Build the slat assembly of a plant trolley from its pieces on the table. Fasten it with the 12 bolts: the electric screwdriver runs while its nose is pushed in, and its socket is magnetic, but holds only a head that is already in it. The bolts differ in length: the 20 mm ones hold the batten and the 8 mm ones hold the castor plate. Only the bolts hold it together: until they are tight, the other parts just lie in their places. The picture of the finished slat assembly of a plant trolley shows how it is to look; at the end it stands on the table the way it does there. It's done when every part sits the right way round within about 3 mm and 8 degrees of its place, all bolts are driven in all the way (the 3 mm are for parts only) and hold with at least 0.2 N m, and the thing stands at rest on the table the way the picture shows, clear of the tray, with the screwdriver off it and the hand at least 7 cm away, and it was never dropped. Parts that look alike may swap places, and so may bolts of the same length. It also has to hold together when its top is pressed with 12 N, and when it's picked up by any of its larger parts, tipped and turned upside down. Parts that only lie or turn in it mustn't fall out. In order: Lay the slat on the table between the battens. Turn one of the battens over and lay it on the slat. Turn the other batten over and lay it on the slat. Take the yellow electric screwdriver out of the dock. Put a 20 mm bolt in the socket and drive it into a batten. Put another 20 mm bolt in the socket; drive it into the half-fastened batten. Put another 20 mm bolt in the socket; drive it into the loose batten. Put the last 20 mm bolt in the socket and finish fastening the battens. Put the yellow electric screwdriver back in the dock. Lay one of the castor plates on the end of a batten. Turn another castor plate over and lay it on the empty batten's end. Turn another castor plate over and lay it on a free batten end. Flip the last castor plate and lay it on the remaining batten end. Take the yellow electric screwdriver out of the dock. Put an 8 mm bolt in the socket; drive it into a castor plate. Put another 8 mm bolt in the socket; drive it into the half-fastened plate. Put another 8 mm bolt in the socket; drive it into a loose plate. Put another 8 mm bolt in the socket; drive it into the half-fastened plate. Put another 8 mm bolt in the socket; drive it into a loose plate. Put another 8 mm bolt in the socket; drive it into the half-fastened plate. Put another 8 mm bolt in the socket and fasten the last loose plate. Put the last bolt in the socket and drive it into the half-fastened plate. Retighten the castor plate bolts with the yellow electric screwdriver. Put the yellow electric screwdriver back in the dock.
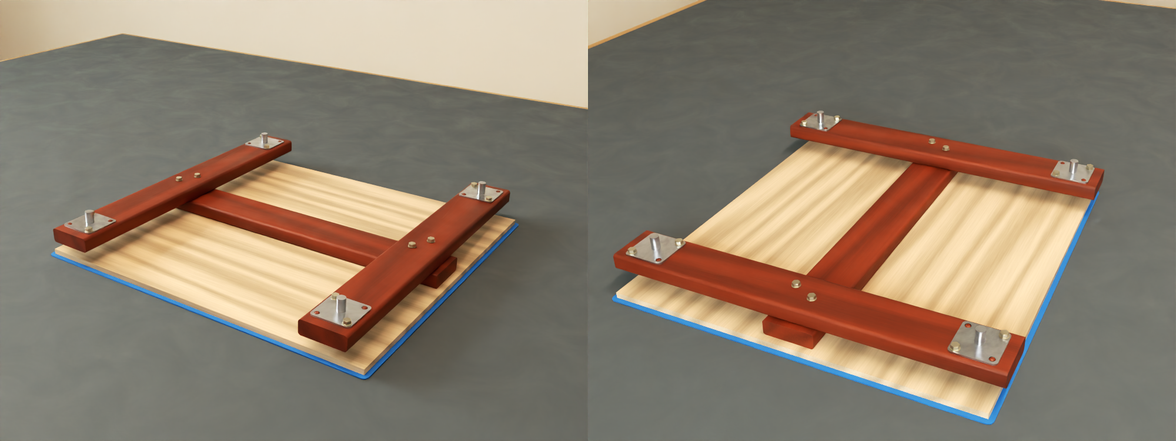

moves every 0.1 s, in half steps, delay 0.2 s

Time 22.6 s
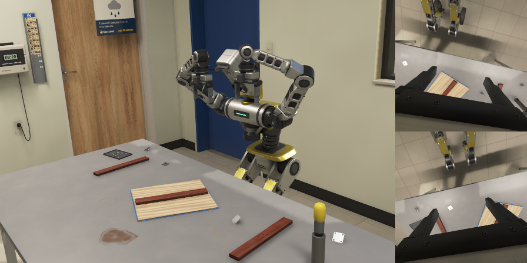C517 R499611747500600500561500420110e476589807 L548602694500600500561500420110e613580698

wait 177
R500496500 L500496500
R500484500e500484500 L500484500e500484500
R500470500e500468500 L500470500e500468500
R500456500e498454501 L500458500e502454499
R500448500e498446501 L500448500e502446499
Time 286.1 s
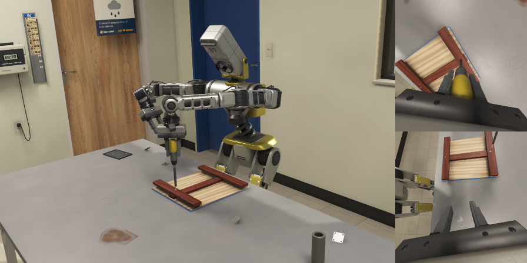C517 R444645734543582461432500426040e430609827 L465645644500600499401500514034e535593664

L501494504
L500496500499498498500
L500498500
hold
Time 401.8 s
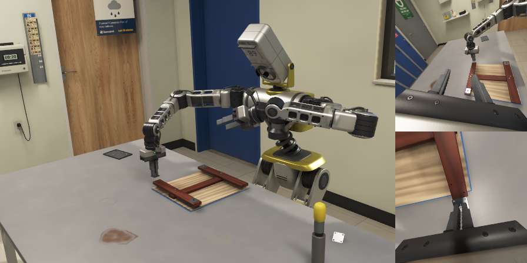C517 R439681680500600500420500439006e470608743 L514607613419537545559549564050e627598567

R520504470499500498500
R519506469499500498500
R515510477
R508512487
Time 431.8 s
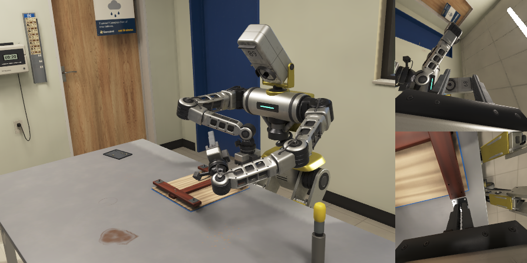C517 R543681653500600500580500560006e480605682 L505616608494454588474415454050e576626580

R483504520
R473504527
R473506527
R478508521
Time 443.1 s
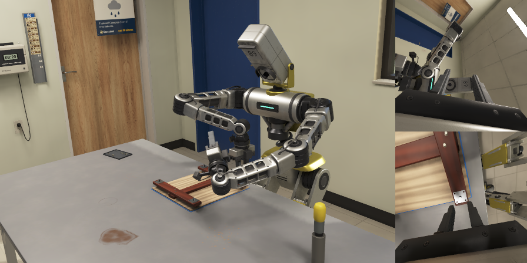C517 R537677658500600501580499560030e476602689 L505616608494454588474415454050e576626580

L542518499465506483500
L556524499454506477500
L562528494448504473500
L565530487447500472504
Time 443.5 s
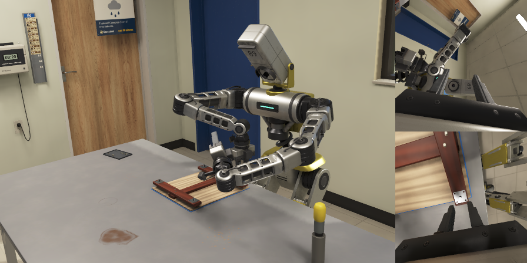C517 R537677658500600501580499560030e476602689 L510619608493468594466412468054e582622575

L564530479447498472500
L565526470448496473500
L564524459448496473500e563438489
L564520446448496473504
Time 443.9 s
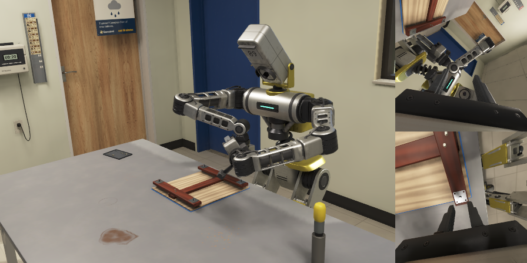C517 R537677658500600501580499560030e476602689 L522624606491502600450413497058e598610568

L565516430451494474500
L562514418452492475500
L555508408458492479500
L549504405461492481500
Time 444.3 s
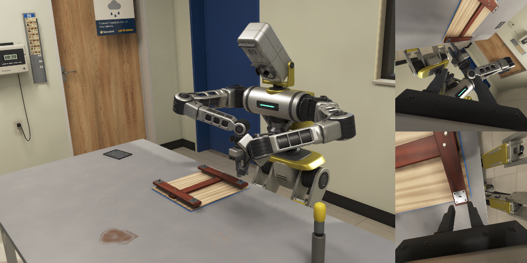C517 R537677658500600501580499560030e476601689 L538629594492544590432432528062e611598566

L547502404463490483500
L547502404462490485503e515472507
L547502404463488487500
L547502404463488487500
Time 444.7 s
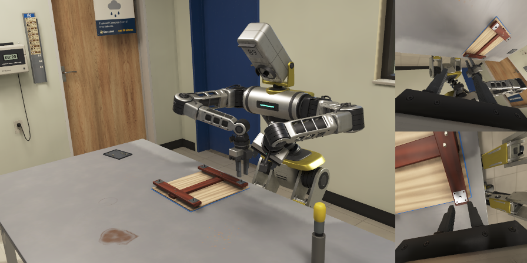C517 R537677658500600501580499560030e476601689 L549630574495569572421453539062e617592566

L545502403463488487500
L544502401463486490503
L546502400461486491500
L548502399461486491500
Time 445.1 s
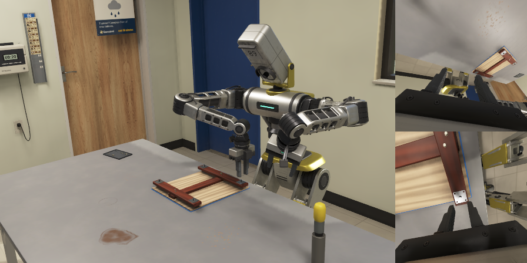C517 R537677658500600501580500560030e476601689 L559631554497586551414472542065e620588568

L546500400463484493500e508486504
L544500404464484494500
L543498409465486496500
L539498417468486496505
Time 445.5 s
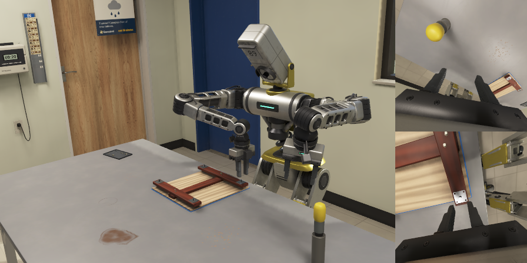C517 R537677658500600501580499560030e476601689 L569631532498597525408489537068e622586568

L527498438476490498500
L515498462484494499497
L504500482
hold
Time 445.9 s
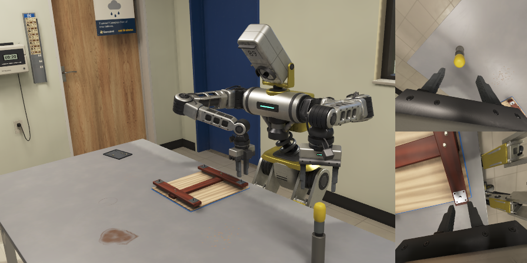C517 R537677658500600501580499560030e476601689 L577631515499600503404498529073e624585569

hold
L498500501
hold
hold
hold
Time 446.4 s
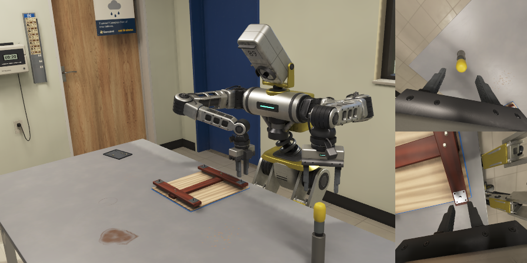C517 R537677658500600501580499560030e476601689 L578631513500600500404500528070e623585569

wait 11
L500502500500500500494
L500514500
L498530501500500500492
L498550501
L498564501
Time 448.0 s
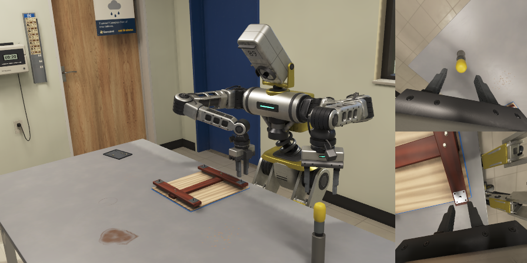C517 R537677658500600501580499560030e476601689 L578633513499600500404500528056e624586569

L502570499
L500568497
L500566497
L499562498
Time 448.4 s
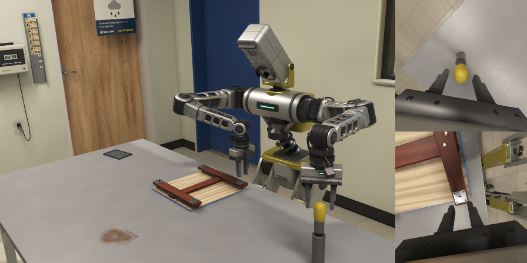C517 R537677658500600501580499560030e476601689 L578646513500600500404500528056e625590568

L499550498e493510497
L499534498
L499516498
hold
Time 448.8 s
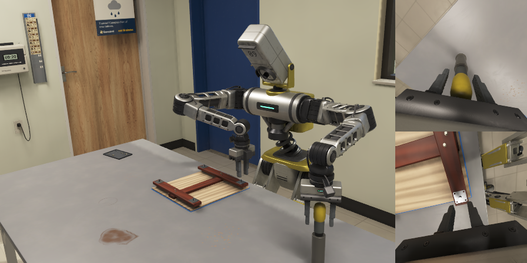C517 R537677658500600501580499560030e476602689 L578658513500600500404500528056e625594567

hold
L500500500499500498460
L500500500499500498460
L500500500500500500462
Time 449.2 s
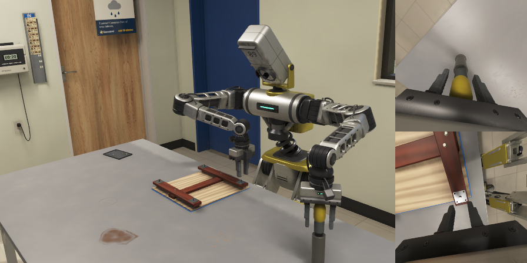C517 R537677658500600501580499560030e476602689 L578659513499600500404500528053e625595567

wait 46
L500498500
L500486500
L500468500
L500442503
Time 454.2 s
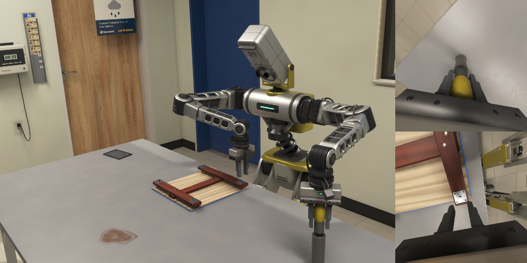C517 R537677658500600501580499560030e476602689 L578659513500600500404500528034e625595567

L502420506
L504408505
L504408502
L500410500
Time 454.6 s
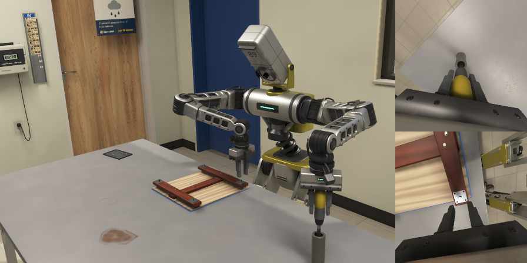C517 R537677658500600501580499560030e476602689 L578649513500600500404500528034e626591568

L500414500
L499432498
L499458498
L500482500
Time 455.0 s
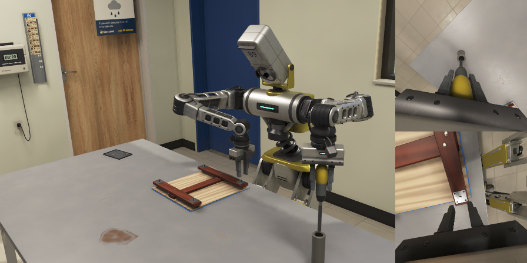C517 R537677658500600501580499560030e476602689 L578630513500600500404500528034e624585569

hold
hold
L500498500
hold
hold
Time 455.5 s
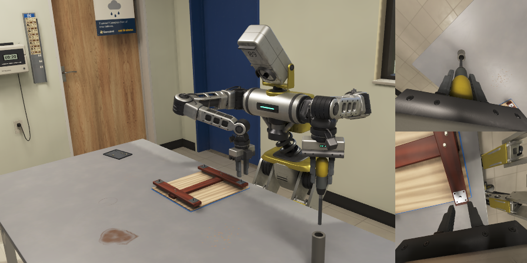C517 R537677658500600501580499560030e476602689 L578624513500600500404500528034e622583570

L503498500 B499500504
R502500496500498500500 L512498499500498500500 B498500511
R507500493500496500500 L529498499500496500500 B497500520
R509500489500494500500 L540498501500494500500 B496500528
R509500489500492500500 L546500501500492500500 B495500535
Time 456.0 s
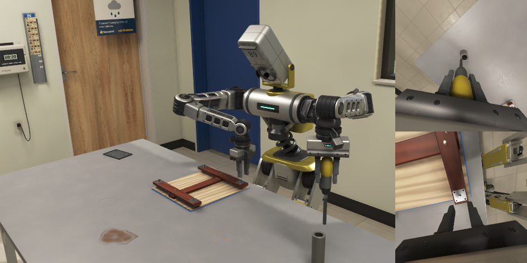C517 R539677656500600501578499563030e476602688 L584624513500600500403500525034e624583570

R509500489500492500500 L544498503500492500500 B494500543
R510500490500494500500 L542498504501494502500 B492499550
R510500490500494500500 L542498507501494502500 B491499556
R511498492500494500500 L540498508500494500500 B491499562
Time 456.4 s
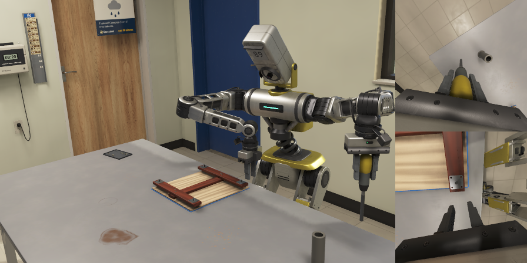C517 R546677650500600501567499575030e481602675 L614624517500600500400500509034e645584577

R511498492500494500500 L536498509499494498500 B490500568
R510500493500494500500 L531498509500494500500 B489500572
R509500496498494501500 L531496512 B488499576
R508500497 L524496512500496500500 B488499579
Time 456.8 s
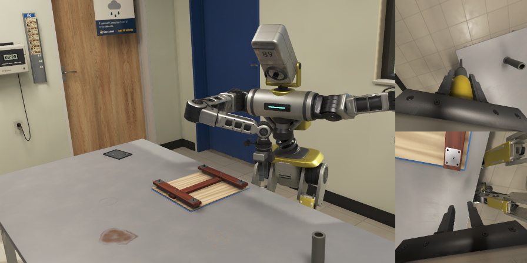C517 R560677645500600501547499588030e490602657 L657624530500600500401500485034e673586595

R505500496500496500500 L518498511 B488499582
R505500496 L514498509502496499500 B488499584
R506500498 L511498509 B487499585
L505496506 B487499585
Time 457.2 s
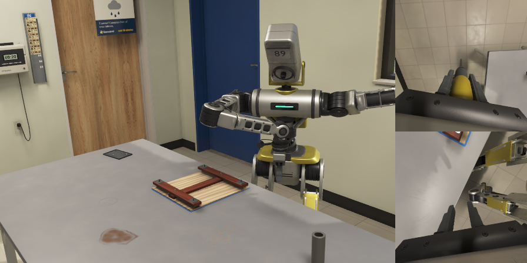C517 R577677643499600501522499597030e506602638 L701624558500600500408500460034e699587624

L502498503 B487499584
B488499582
R497500500 L495498496 B488499580
R496500501 L491498491 B489499577
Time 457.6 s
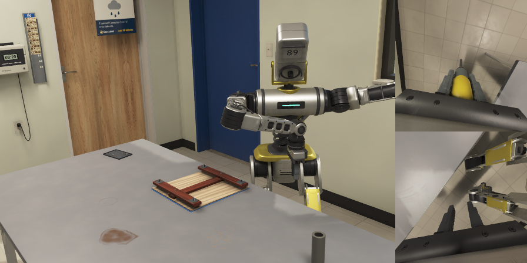C517 R593677645499600501497499600030e526602623 L735624596500600500422500438034e716588659

R493500500500502500500 L491498487500502500500 B489499574
R492500499 L491498484500504500500 B490499569
R492500499499504498500 L489498481500504500500 B490500564
R492500499499504498500 L487498475500504500500 B491500557
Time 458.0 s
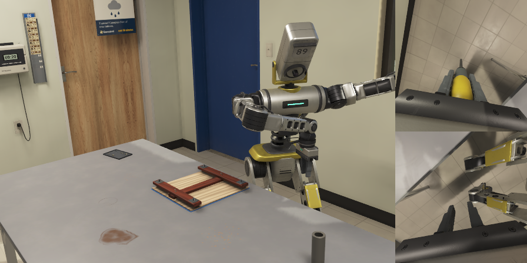C517 R606677651499600501475499597030e546602614 L755624633500600500437500422034e723587692

R490500497500506500500 L486498471500506500500 B492500551
R488500497500506500500 L485498466500506500500e494486478 B494499545
R485500496500506500500 L486496463499506498500 B495500538
R485500496500506500500 L487496462499506498500 B496500529
